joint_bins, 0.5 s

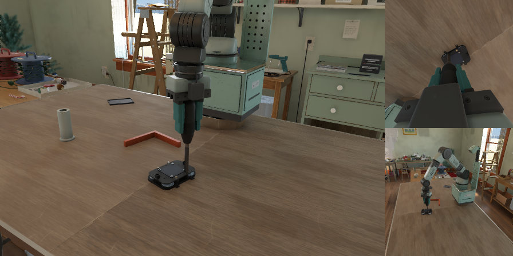R joints -23 42 -6 106 7 33 -47, 452 124 153, 0 0 -100, 87 -50 0, 35. Camera 1023 478 414, -80 -48 -37, -52 85 3

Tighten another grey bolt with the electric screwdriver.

129 133 129 130 128 121 128 70
